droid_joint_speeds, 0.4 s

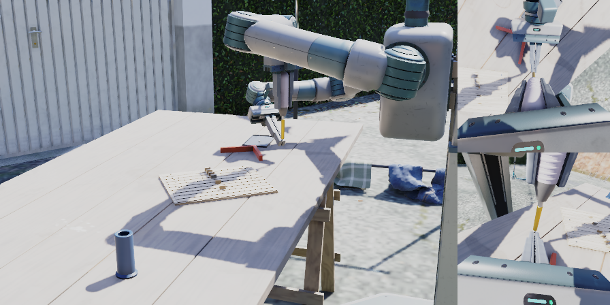R joints 54 45 -60 90 125 -93 90, 483 -172 67, -56 66 -50, 76 65 1, 2. L joints 102 -3 -91 96 -78 87 60, 472 -159 199, 0 0 -100, -62 -79 0, 35. Torso joints 626. Base. Camera -41 1696 618, 34 -89 -29, -94 -35 -2

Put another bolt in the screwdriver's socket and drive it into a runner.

[0.00, 0.00, 0.00, 0.03, 0.00, 0.02, 0.02, 1.00, 0.00, 0.00, 0.00, 0.00, 0.00, 0.00, 0.00, 1.00, 0.000, 0.000, 0.000, 0.000]
